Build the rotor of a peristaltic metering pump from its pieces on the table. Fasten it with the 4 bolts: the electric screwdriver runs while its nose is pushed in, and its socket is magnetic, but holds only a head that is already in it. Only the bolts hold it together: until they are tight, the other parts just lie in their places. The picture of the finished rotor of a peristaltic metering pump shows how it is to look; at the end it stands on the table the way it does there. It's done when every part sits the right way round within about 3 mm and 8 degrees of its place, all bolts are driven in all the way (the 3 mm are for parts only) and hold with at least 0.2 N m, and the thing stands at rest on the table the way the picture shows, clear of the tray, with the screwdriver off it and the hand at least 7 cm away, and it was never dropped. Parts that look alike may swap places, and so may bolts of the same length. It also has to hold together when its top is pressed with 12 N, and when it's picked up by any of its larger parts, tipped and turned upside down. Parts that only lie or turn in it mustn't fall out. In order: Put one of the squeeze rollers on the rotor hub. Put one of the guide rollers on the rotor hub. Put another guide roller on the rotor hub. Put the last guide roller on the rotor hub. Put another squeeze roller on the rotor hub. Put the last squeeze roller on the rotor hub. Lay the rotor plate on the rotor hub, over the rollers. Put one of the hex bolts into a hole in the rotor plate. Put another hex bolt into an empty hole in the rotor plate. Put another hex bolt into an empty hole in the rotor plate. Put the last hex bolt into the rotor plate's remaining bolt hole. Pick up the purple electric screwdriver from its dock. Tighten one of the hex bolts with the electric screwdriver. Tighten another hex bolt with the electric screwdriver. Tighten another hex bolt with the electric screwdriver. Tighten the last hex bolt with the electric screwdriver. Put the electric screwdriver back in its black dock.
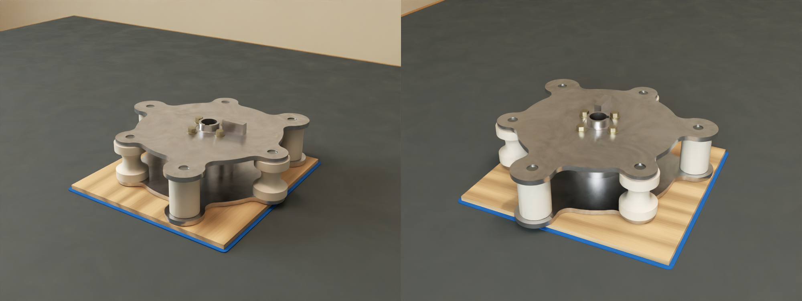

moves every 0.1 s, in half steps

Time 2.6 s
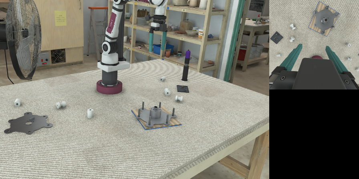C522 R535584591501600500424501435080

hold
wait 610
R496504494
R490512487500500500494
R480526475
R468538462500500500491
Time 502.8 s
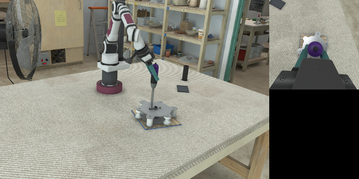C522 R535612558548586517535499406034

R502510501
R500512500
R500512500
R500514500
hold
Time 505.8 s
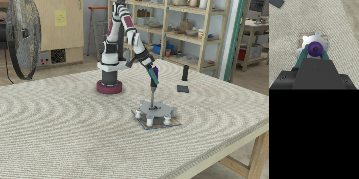C522 R535616558548586517535499406034

R501510503
hold
hold
R500508500
hold
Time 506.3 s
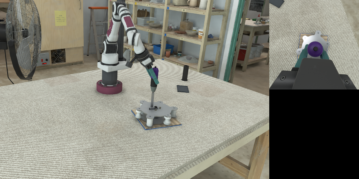C522 R535616558548586517535499406034

R500510500
hold
hold
hold
hold
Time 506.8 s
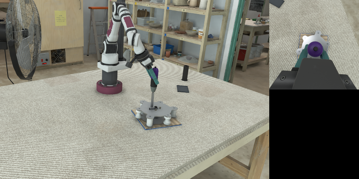C522 R535616558548586517535499406034

R500510500
hold
hold
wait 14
R500506500
R500500500
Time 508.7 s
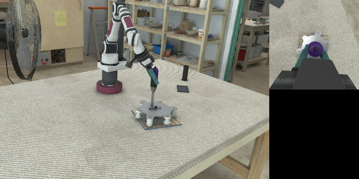C522 R535616558548586517535499406034

R502490501
R504484501
R506478500
R515474499
R529482496
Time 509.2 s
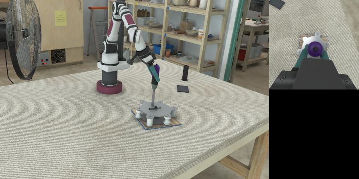C522 R537612558547586517535499406034

R538490495
R540498496
R532500495
R520500497
R509500499
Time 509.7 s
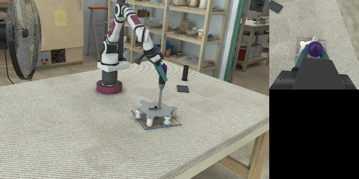C522 R545611557547586517535499406034

R503498499
hold
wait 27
R500500500
R502504501
R502508501
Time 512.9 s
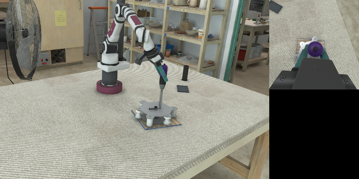C522 R546612557548586517535499406034

R502510501
R500512500
R500514500
R500512500
R500514500
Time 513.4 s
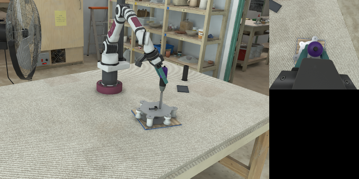C522 R546615557548586517535499406034

hold
hold
hold
hold
R500510500
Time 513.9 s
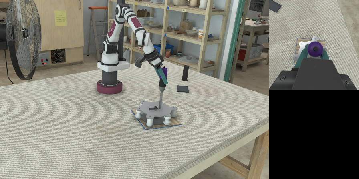C522 R546615557548586517535499406034

hold
R502510501
hold
R499510502
R499510502
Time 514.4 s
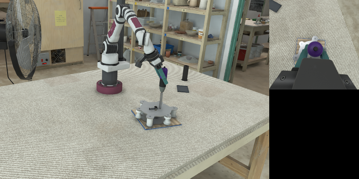C522 R546615557548586517535499406034

hold
R502512501
hold
hold
hold
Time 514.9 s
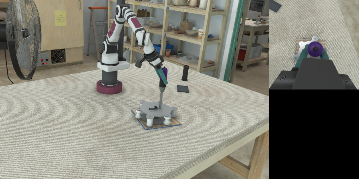C522 R546616557548586517535499406034

hold
hold
R500512500
hold
hold
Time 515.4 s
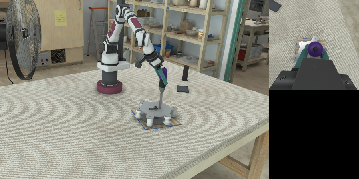C522 R546616557548586517535499406034

hold
hold
hold
R502512501
hold
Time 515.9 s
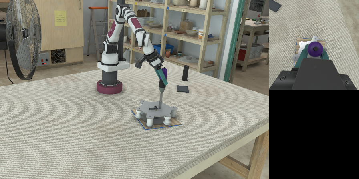C522 R546616557548586517535499406034

hold
hold
hold
R499512502
hold
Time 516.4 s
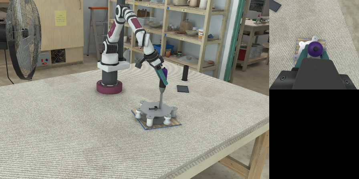C522 R546616557548586517535499406034

hold
hold
R502512501
hold
hold
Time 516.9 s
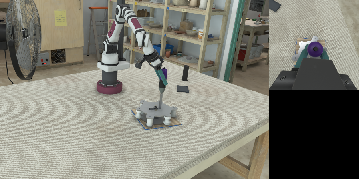C522 R546616557548586517535499406034

hold
hold
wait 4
R500510500
hold
hold
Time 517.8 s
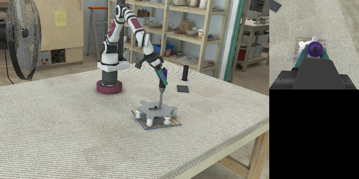C522 R546616557548586517535499406034

hold
hold
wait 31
R500508500
R500504500
R500496500
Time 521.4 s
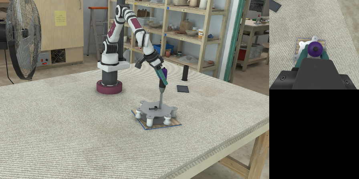C522 R546616557548586517535499406034

R500484500
R500472504
R502456511
R505454526
R513460544501500503500
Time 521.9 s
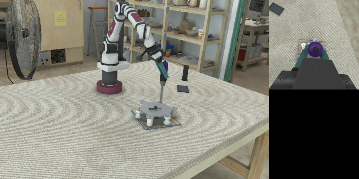C522 R547608559548586516535499406034

R522470566500500504500
R530478582500498506500
R537486594500498506500
R543492598500498504500
R545492599500498504500
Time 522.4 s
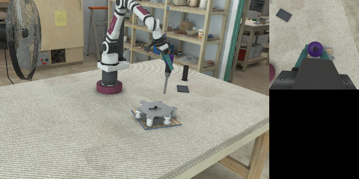C522 R557604583543589515535499406034

R548490598500500504500
R548488598500500504500
R548488598
R548490598499498502500
R549490596499500502500
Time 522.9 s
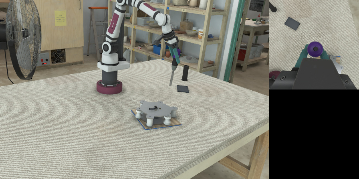C522 R568602606540591514535499406034

R550490597
R550490599500500500500
R548490598
R545490599
R545490599501500496500
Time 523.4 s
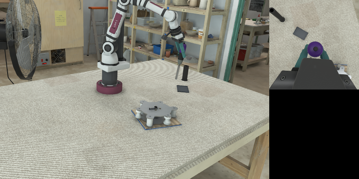C522 R582599635539591513534499406034

R545490601500500496500
R542492602
R542492602501498496500
R539492603502498494500
R538492602502500494500
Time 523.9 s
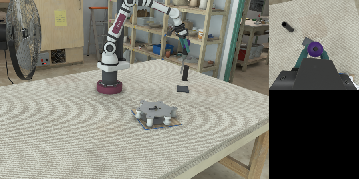C522 R592598658541590512535497406034

R537492604
R535490604504500495500
R534490605
R532490607504498495500
R531492608505498493500
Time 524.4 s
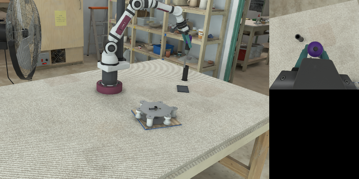C522 R601596686543589513534497406034

R530492606
R530492606504500495500
R529496601504500495500
R527504585504498495500
R522510566504498495500
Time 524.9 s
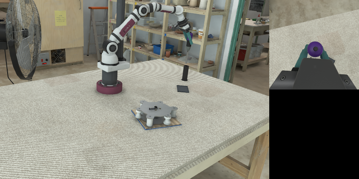C522 R608595712546587515534498406034

R514516542
R508518523
R505516510
R501510503
R500506500
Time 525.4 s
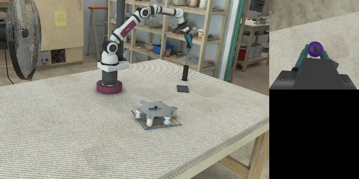C522 R610600718548586517535499406034

hold
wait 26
R500500500
R500502500
R500510500501500498500
R500518500
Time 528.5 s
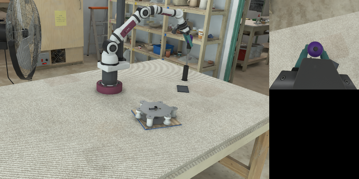C522 R610601718548586517535499406034

R500524500
R498532499
R498542499
R500550500
R500556500
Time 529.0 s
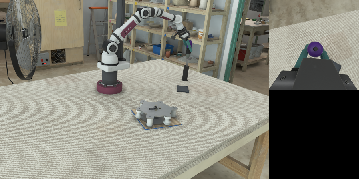C522 R610610718548586517535499406034

R500560500
R498556499
R498550499
R498538499
R498528499
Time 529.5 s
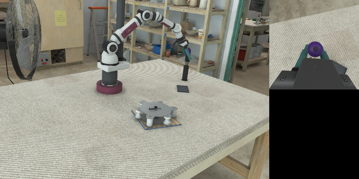C522 R610626718548586517535499406034

R500516500
R500510500
hold
hold
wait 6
R502502501501500498524
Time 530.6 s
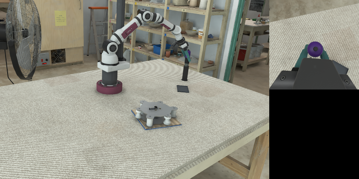C522 R610628718548586517535499406034

hold
hold
hold
hold
hold
R498496499
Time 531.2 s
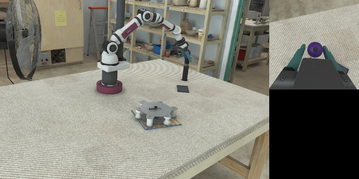C522 R610629718549586517535499406058

R493486497
R487472495
R479456494
R471444491
R469436490
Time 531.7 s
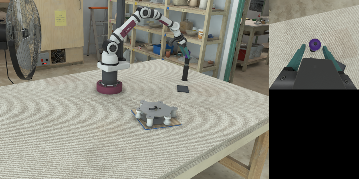C522 R606620717549585517535499406058

R469434490
R470438488
R476450491
R483464494
R491480496
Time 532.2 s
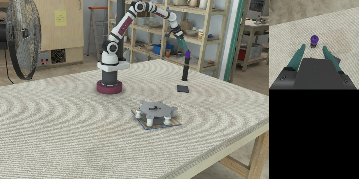C522 R599606714549586517535499406058

hold
R500498500
hold
R500500500
hold
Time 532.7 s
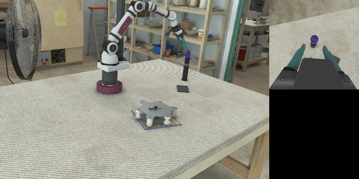C522 R599604714549586517535499406058

hold
hold
hold
hold
hold
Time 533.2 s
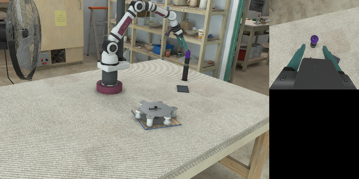C522 R599604714549586517535499406058

done
